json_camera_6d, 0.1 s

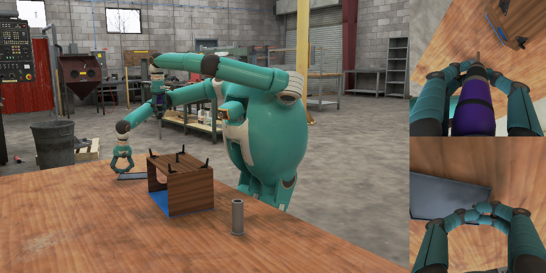R -409 181 1829, -8 96 25, -93 2 -36, 0, tips 0 -6 128, 12 5 129, -12 5 129. L -211 -109 1689, 0 97 23, -32 22 -92, 21, tips 0 19 144, 12 -20 146, -12 -17 146. Base. Camera 1319, -3 -98 -20
{"right": {"position": [-0.409, 0.181, 1.829], "rotation": [0.353, 0.267, -0.897, -0.932, 0.018, -0.362], "gripper": 0.000, "thumb": [0.000, -0.006, 0.128], "index": [0.012, 0.005, 0.129], "middle": [-0.012, 0.005, 0.129]}, "left": {"position": [-0.211, -0.109, 1.689], "rotation": [0.949, 0.075, -0.307, -0.316, 0.218, -0.923], "gripper": 0.021, "thumb": [0.000, 0.019, 0.144], "index": [0.012, -0.020, 0.146], "middle": [-0.012, -0.017, 0.146]}, "base": [0.000, 0.000, 0.000]}

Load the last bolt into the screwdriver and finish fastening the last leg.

{"right": {"position": [-0.406, 0.155, 1.823], "rotation": [0.337, 0.238, -0.911, -0.939, 0.016, -0.343], "gripper": 0.000, "thumb": [0.000, -0.004, 0.127], "index": [0.012, 0.004, 0.129], "middle": [-0.012, 0.004, 0.128]}, "left": {"position": [-0.210, -0.110, 1.688], "rotation": [0.949, 0.075, -0.306, -0.316, 0.218, -0.923], "gripper": 0.006, "thumb": [0.000, -0.010, 0.129], "index": [0.012, 0.005, 0.136], "middle": [-0.012, 0.005, 0.135]}, "base": [0.000, 0.000, 0.000]}
